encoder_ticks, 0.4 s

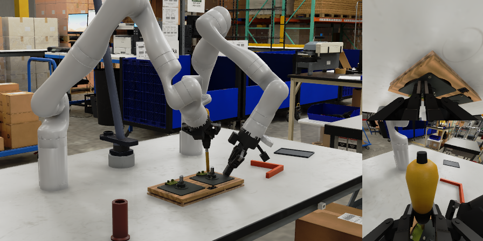R joints 25 42 4 104 -68 67 -31, 364 76 927, -38 74 -55, 86 51 9, 30. L joints 36 53 38 96 -54 75 -17, 441 110 813, -35 -36 -87, 70 -71 1, 4. Camera 1469 -1156 1275, -69 70 -18, 71 71 1
2334,2524,2088,3235,1277,2806,1695,30,2455,2647,2486,3141,1430,2902,1859,4

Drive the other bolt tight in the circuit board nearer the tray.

2334,2528,2089,3236,1276,2799,1699,0,2455,2655,2484,3143,1427,2895,1862,6
